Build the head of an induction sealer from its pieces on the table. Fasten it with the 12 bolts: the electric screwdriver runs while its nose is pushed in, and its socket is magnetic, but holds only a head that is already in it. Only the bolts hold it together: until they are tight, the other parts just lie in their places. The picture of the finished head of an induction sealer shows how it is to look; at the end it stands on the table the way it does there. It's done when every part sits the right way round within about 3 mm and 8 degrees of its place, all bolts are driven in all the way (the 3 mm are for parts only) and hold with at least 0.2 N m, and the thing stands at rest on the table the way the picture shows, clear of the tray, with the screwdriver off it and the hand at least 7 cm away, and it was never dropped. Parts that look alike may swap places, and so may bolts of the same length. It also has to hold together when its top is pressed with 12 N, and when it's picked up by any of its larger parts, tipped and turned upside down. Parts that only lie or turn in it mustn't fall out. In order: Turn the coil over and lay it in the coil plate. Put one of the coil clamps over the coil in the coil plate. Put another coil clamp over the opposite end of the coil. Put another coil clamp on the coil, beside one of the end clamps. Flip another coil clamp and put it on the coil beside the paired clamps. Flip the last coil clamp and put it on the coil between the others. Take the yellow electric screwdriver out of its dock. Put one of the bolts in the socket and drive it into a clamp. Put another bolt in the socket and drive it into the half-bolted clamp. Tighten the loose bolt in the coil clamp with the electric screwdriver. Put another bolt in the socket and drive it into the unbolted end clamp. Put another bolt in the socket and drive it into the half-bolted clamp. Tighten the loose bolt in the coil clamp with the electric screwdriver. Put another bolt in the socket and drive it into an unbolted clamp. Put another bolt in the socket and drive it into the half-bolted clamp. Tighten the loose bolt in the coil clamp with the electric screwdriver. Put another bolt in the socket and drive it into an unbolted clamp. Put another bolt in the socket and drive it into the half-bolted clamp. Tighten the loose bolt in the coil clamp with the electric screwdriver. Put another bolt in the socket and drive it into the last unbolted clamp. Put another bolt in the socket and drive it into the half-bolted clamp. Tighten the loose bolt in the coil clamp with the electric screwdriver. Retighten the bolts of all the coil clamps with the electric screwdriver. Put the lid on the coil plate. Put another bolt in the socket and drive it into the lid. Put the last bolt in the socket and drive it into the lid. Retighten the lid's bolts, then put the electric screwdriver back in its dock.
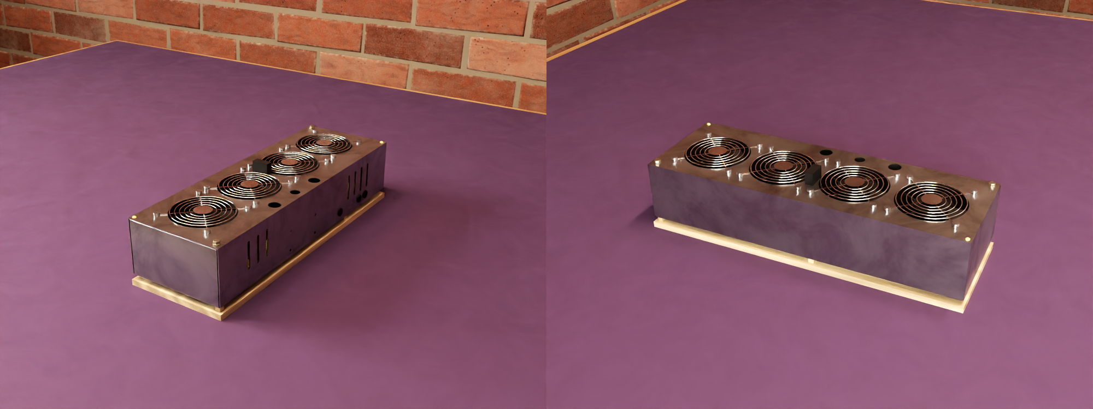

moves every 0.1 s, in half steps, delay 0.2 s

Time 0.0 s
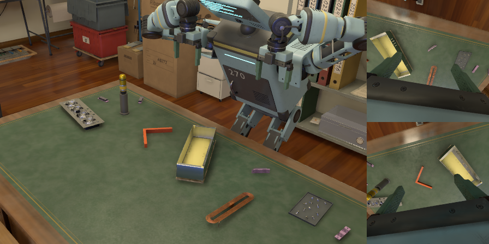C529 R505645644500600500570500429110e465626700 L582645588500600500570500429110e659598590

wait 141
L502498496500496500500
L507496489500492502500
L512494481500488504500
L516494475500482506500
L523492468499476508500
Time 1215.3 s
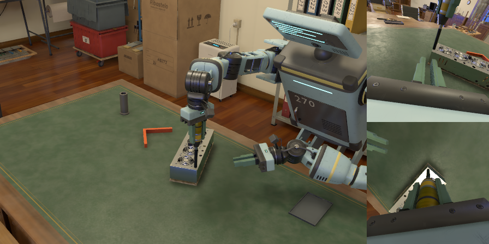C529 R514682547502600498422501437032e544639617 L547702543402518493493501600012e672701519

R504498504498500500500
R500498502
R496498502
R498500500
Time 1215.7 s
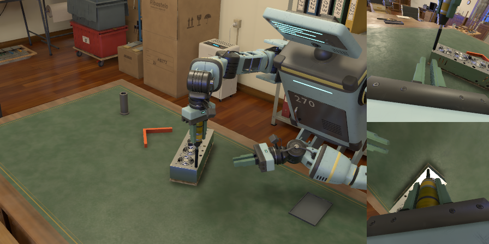C529 R514682547502600498422500437032e542639619 L547702543402518493493501600012e672701519

R500502500
R500502498
hold
hold
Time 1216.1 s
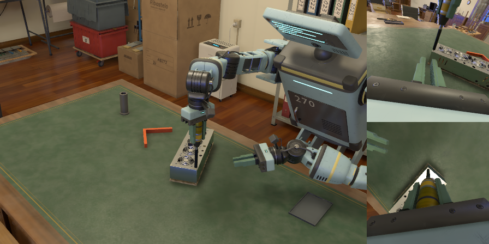C529 R514682547502600498422500437032e542639619 L547702543402518493493501600012e672701519

hold
hold
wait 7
R498498500
R498500502
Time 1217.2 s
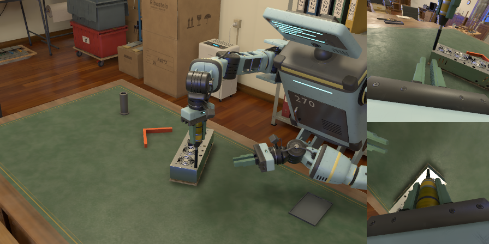C529 R514682547502600498422500437032e543639619 L547702543402518493493501600012e672701519

R498502500
R500504500
hold
R502502502
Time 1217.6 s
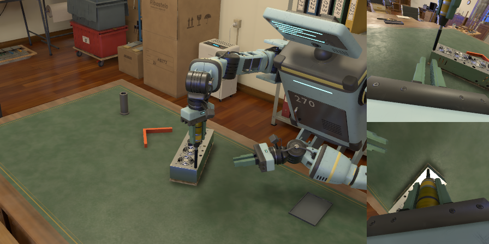C529 R514683547503600498422501437032e542640619 L547702543402518493493501600012e672701519

R500502500
R500502496
R502502496
R504502502
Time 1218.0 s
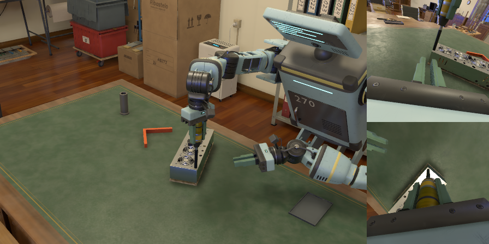C529 R514683548502600497422500437032e542640619 L547702543402518493493501600012e672701519

R500502504
R496502502
hold
hold
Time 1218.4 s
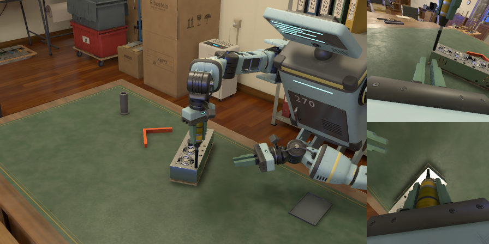C529 R514683548502600497422500437032e542640620 L547702543402518493493501600012e672701519

hold
hold
hold
hold
hold
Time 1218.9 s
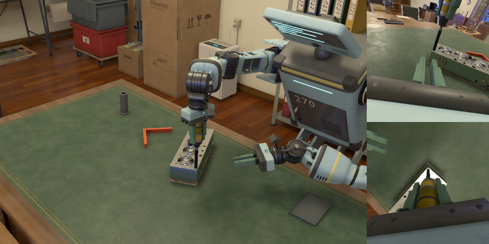C529 R514683548502600498422500437032e542640620 L547702543402518493493501600012e672701519

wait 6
R498504500
R498508502
R498510502
R498512500
hold
hold
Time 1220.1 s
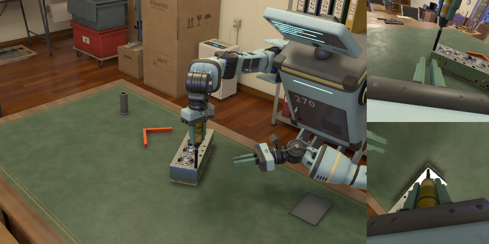C529 R514683548502600497422500437032e541640620 L547702543402518493493501600012e672701519

R498510500
hold
hold
hold
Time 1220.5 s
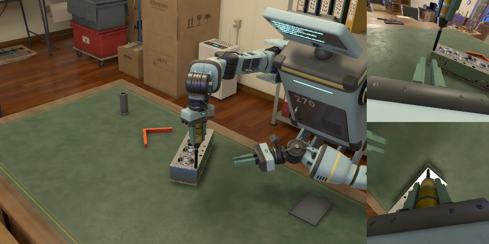C529 R514684548502600497422500437032e541640620 L547702543402518493493501600012e672701519

hold
R498510500
hold
hold
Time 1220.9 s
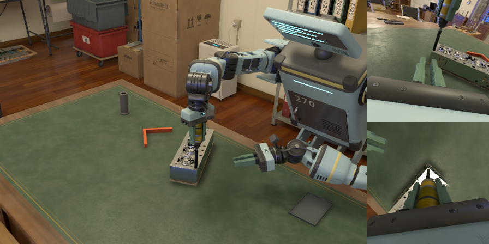C529 R514684548502600497422500437032e541640620 L547702543402518493493501600012e672701519

R498510500
hold
R498510500
hold
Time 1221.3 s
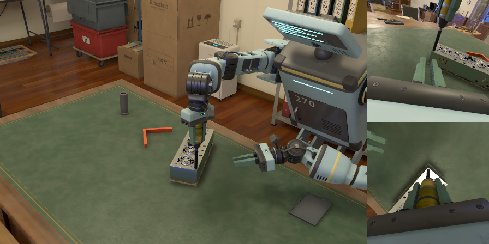C529 R514684548502600497422500437032e541640620 L547702543402518493493501600012e672701519

R498510500
hold
R498510500
hold
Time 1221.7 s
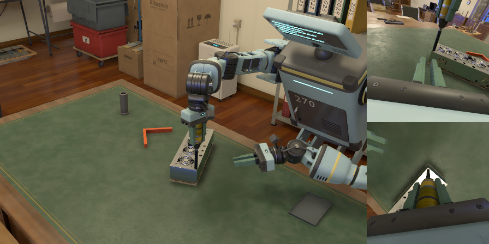C529 R514684548502600497422500437032e541640620 L547702543402518493493501600012e672701519

R498510500
hold
hold
hold
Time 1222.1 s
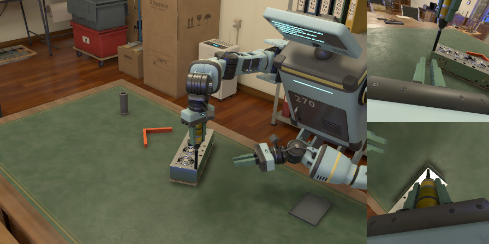C529 R514684548502600497422500437032e541640620 L547702543402518493493501600012e672701519

hold
hold
hold
hold
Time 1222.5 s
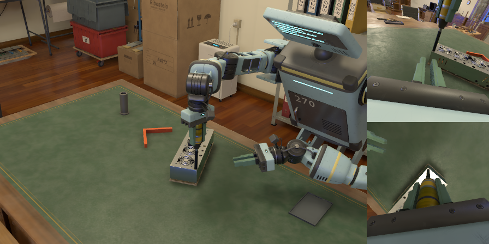C529 R514685548502600497422500437032e541640620 L547702543402518493493501600012e672701519

hold
hold
hold
hold
